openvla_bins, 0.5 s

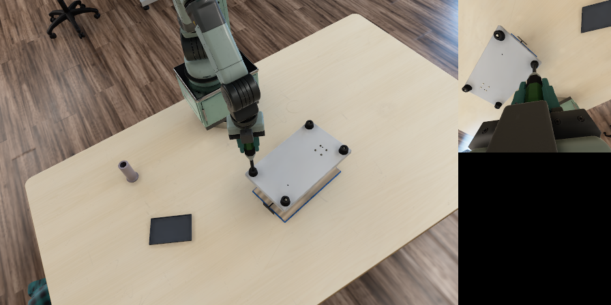R 58 -18 962, 14 55 83, -99 11 10, 31. Camera 1084, -13 -54 -83

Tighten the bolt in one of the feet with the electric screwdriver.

128 129 129 128 128 128 0
